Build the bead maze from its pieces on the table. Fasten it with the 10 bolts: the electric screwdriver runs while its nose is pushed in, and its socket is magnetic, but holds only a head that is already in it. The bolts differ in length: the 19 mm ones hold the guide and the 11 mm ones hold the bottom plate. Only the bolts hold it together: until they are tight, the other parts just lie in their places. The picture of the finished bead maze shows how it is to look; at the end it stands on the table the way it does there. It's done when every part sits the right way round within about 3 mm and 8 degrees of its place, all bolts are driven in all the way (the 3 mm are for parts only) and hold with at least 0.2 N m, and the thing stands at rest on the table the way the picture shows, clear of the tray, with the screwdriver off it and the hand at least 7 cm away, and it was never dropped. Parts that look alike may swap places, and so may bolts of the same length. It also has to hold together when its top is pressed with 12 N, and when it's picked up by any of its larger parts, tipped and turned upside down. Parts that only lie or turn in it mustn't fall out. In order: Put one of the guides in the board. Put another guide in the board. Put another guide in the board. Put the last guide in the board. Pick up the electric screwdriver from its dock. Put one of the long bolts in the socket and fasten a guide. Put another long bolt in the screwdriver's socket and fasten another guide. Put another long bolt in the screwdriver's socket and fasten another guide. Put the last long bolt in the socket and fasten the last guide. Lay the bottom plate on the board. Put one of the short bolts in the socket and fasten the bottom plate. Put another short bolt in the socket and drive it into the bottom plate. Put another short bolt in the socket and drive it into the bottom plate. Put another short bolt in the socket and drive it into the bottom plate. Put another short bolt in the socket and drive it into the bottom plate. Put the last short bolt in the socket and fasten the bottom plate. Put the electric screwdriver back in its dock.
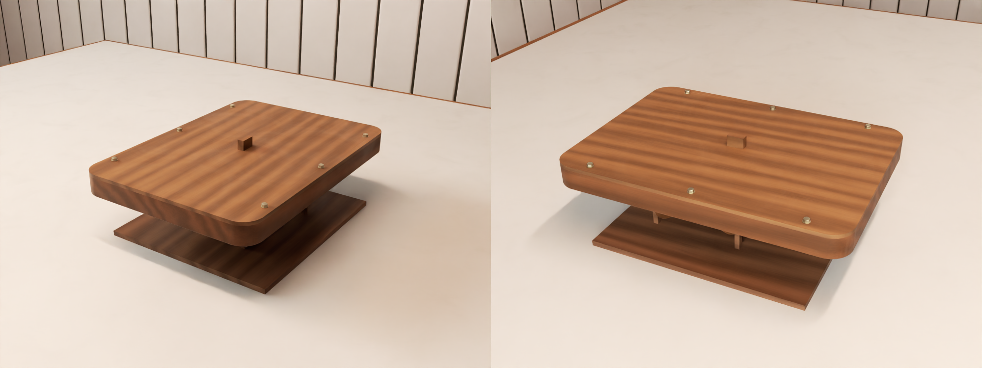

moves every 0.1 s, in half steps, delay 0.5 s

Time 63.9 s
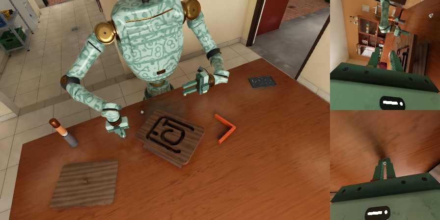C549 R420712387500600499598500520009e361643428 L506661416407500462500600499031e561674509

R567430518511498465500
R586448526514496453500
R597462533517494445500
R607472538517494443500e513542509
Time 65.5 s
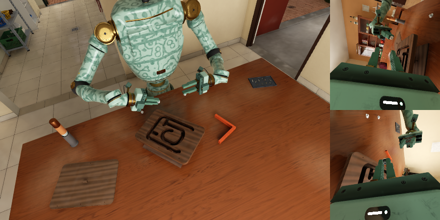C549 R481666409586539532537408511009e376661431 L506661416407500462500600499031e561674509

hold
R500500500500500500500
hold
hold
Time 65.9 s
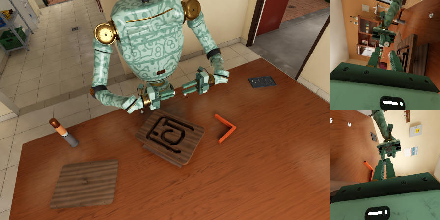C549 R499661415593505537504400502009e392673438 L506661416407500462500600499031e561674508

hold
hold
hold
hold
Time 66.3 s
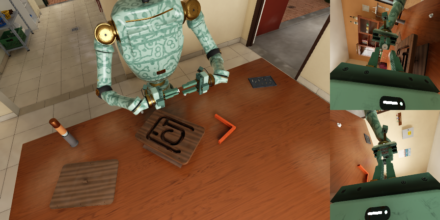C549 R501660416593500537500400500009e394673438 L506661416407500462500600499031e561674509

L498498500
L488498497
L482498494
L483498492498500498500
L487498493
L488498495
L490498497
L490498497
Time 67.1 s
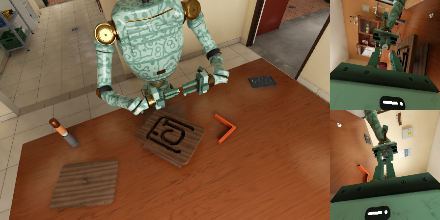C549 R501660416593500537500400500009e394673438 L505661416407499462500600499031e560674508

L492498497
hold
hold
L500500502500500500484
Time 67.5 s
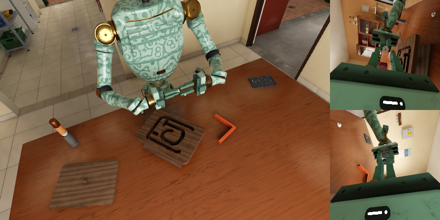C549 R501660416593500537500400500009e394673438 L502661414407500462501600499031e559674506

hold
R500500502
hold
L500498500500500500496
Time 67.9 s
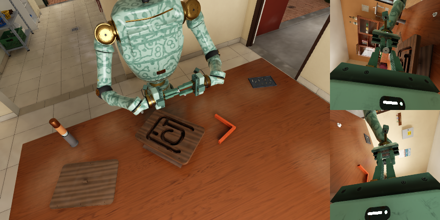C549 R501660416593500537500400500009e394673438 L501660413407500462501600499031e559674505

hold
hold
R500500502500500500500
hold
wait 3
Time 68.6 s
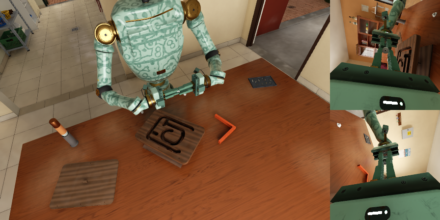C549 R501660416593500537500400500009e394673439 L501660414407500463501600499018e559674505

hold
R500500502500500500514
R500500502500500500513
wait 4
R494500497
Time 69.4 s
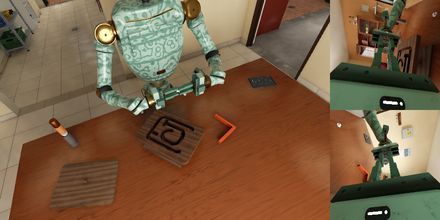C549 R501660416593500537500400500023e394673439 L501660413407500462501600499018e559674505

R483500492
R467500487
R455500486
R451500488 L498502496501500494500
R455500488 L498512482504498482500
R463502493498498504508 L497520466507494468500
R468508503493498515500 L496528453510492453500
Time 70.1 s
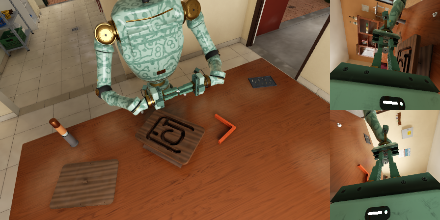C549 R499660415593500537500400500022e391673439 L501660414407500462501600499018e559674505

R467516515487498529500e455472490 L495532443511492441500e526456430
R457524526480498540500 L496536435512490429500
R447528531478496548500 L498536430513488423500
R439528531475496552500 L503534426513486421500
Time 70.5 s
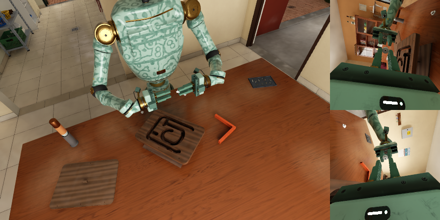C549 R489660412593500537500400500022e384670439 L501662411408508462509600501018e561672502

R437528528475496554500 L506532428513486423500e468432391
R437526528475494554500 L508530432513486423500
R437524528475494554500e470442473 L507528442513488423500
R435526528475496554500 L510524453513488425500
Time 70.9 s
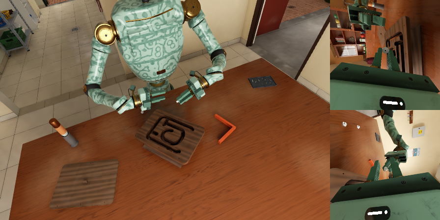C549 R481665416590525537523403511030e372662436 L500670398423550459550586510018e566661484

R437530528475496552500 L510522461510490435500
R439530527475496554500 L505530464508492453500
R444528523475496554500 L501536470505496468500
R446530517477496554500 L499534484504498482500
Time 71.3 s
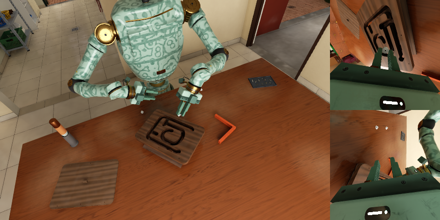C549 R468671421571563531556422529030e362648430 L501677384465585461586546524018e557647462

R449538513477494550500 L500526496501498490500
R453552514482496539500 L500520502
R462568517487498529500e513532509 L498514502
R475582512492498521500
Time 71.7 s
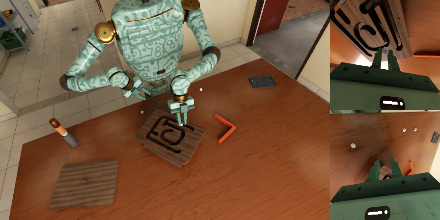C549 R455677427541589517579455542030e362641425 L503683375505594467595506532018e542638451

R490578503495498514500
R498564502495498510500 L500500502
R500542502495498508500
R500518502
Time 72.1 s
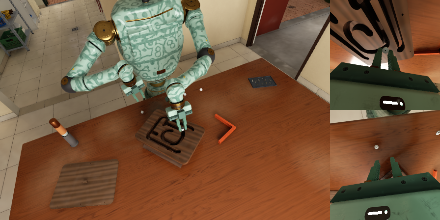C549 R446685429514599505587486548030e366641421 L504688374511594468594500533018e539639451

R500504502500500500500
hold
hold
hold
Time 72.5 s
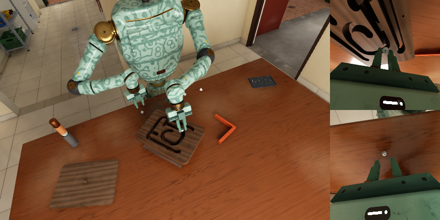C549 R442701430502600500587498549030e369649425 L503689374511594468594500533018e538639451

hold
hold
hold
hold
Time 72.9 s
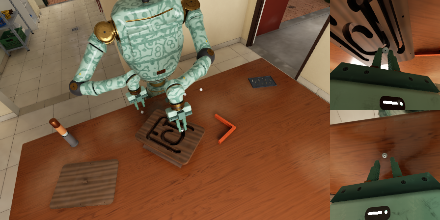C549 R442703430501600499587500549030e370651426 L503689374511594468594500533018e539639451

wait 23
R500500500
R502512500 L500506502
R502526500 L500512502500502500500
R502536500 L500512502
R500536500 L502508500
R500528500 L502506500
R498520500 L500506500
R498514502
R498512504
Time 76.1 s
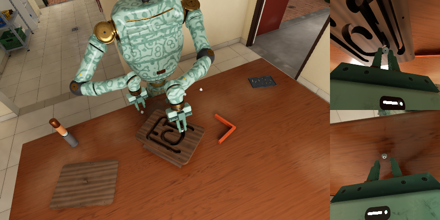C549 R443707430501600499587500549030e370653427 L503691374511594468595500532018e538640452

R500508504
R500504502
hold
hold
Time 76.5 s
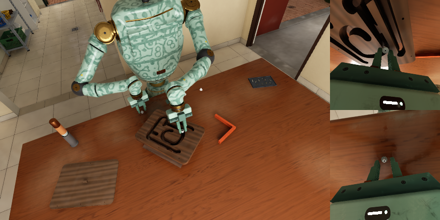C549 R443712430501600499587500549030e370654429 L503692374511594468595500532018e538641452

R500498500500500500478
hold
hold
hold
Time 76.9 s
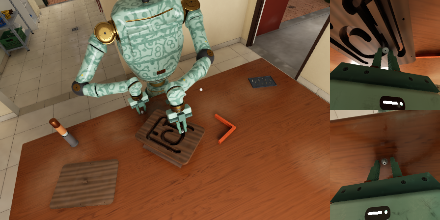C549 R442714430501600499587500549030e370655430 L503692374511594468595500532018e538641452

R500500500500500500497
R500500502500500500505
hold
hold
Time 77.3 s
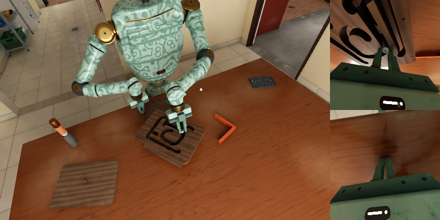C549 R442714430501600499587500549009e369655430 L503692374511594468595500532018e538641452

R500498500
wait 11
L502498500
hold
hold
hold
hold
hold
hold
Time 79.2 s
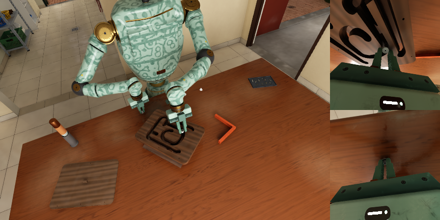C549 R442714430501600499587500549009e369654430 L503692374511594468595500532018e538641452

hold
hold
hold
L500500500500500500514
L500500500500500500507
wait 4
L498492500
L498476500
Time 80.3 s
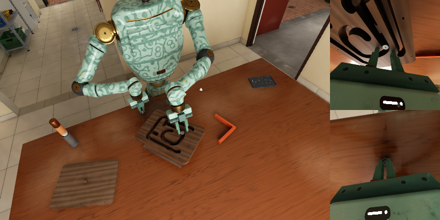C549 R442714430501600499587500549009e369655430 L504692374511594468595500532026e538640452

L498462500
L500458500
L500468502
L500482502
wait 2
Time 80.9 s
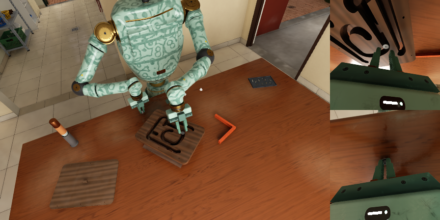C549 R442714430501600499587500549009e369655430 L503689373511594468595500532025e539639451

L500500500
hold
hold
hold
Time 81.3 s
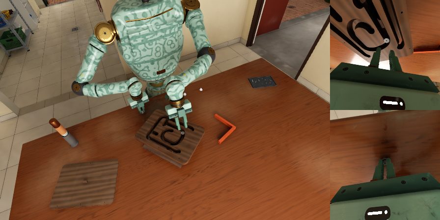C549 R442714430501600499587500549009e369654430 L503684374511594468595500532025e539638450

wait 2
R500488500 L499496508499500508506
R500468500500500498500 L498492524496502520500
R500446500500500496500 L498486540495506536500
R500428502502502496500 L497482552492508549500
R500414502502500496500 L499478556491508557500
R504406502505500494500 L503474558490510561500
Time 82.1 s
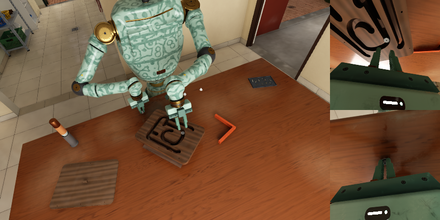C549 R442714430501600499587500549009e369655430 L503684373511594468595500532026e539637450

R518406498507500489500e507464466 L503472560488510561500
R539414493510502481500 L502470562488510561500
R553432493515502471500 L502470562490510561500
R561448493522502458500 L504466563490510561500
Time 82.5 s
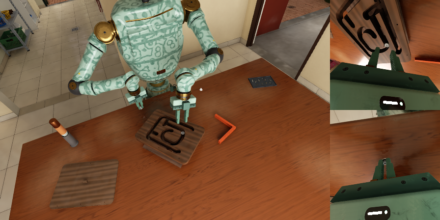C549 R442700430504600500587496549009e368648425 L502680383479590462591533527031e556647462

R567460490525504448500 L504466565490510563500
R574468483525504444500e487532535 L502468562488510561500
R580474477525504444500 L505470561488508561500
R587476476525504444500 L507468561490508561500
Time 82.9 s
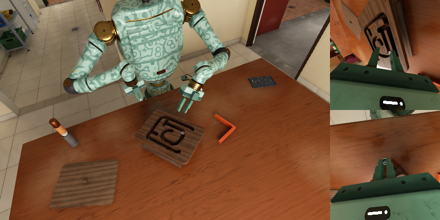C549 R449682429517598506586482548009e369642420 L503674396441569459570570517031e567657480

R587474476525506444500 L507466557491508557500
R580472477525506444500e537564535 L506470549492508547500
R578472479525506444500 L505480535493506534500
R576472481525506446500 L503490516
